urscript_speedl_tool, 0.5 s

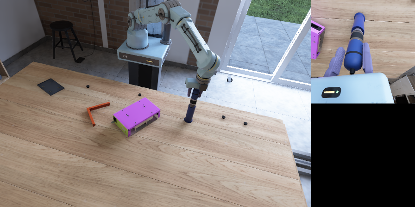R 264 635 753, 0 100 -1, 100 0 0, 43. Base. Camera 825, 5 69 73, 100 -7 0

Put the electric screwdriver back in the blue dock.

speedl(in_tool([-0.002, 0.006, -0.031, 0.00, 0.00, 0.00]), a=5)
rq_move(102)
set_base([0.000, 0.000, 0.000])
